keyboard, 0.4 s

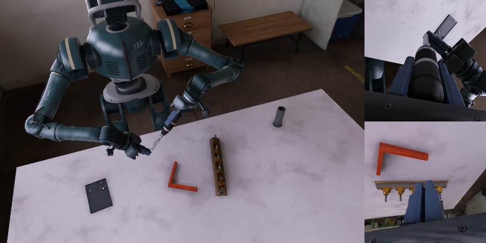R -200 962 750, 58 78 22, -39 4 92, 3. L -89 832 797, -61 76 -21, -49 -58 -65, 33. Base. Camera 1123, -4 72 69, 100 5 0

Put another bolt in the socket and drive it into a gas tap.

R> d1 r1 w1 x3 L> x33
